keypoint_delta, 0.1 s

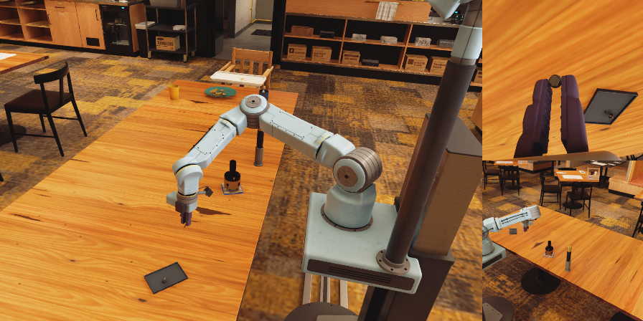R -151 795 963, -3 100 -7, 84 -2 -54, 10. Base. Camera 881, 2 49 87, 100 -4 0

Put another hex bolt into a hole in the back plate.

R507493534527500519508500526 B500500500
